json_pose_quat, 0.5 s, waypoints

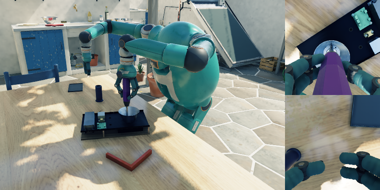R 466 -332 132, 0 0 -100, -21 -98 0, 20, tips 0 -19 129, 12 18 131, -12 18 131. L 458 182 180, 4 1 -100, 56 -83 1, 22, tips 0 20 145, 12 -20 146, -12 -19 145. Base. Camera 892 1031 590, -48 -78 -39, -86 52 1
{"right": {"position": [0.466, -0.332, 0.132], "rotation": [0.002, 0.994, -0.107, -0.001], "gripper": 0.020, "thumb": [0.000, -0.019, 0.129], "index": [0.012, 0.018, 0.131], "middle": [-0.012, 0.018, 0.131]}, "left": {"position": [0.458, 0.182, 0.180], "rotation": [0.001, -0.955, -0.295, -0.019], "gripper": 0.022, "thumb": [0.000, 0.020, 0.145], "index": [0.012, -0.020, 0.146], "middle": [-0.012, -0.019, 0.145]}, "base": [0.000, 0.000, 0.000]}

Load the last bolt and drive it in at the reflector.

{"left": {"position": [0.457, 0.181, 0.173], "rotation": [0.002, -0.955, -0.295, -0.018], "gripper": 0.008, "thumb": [0.000, 0.005, 0.139], "index": [0.012, -0.008, 0.142], "middle": [-0.012, -0.008, 0.142]}}
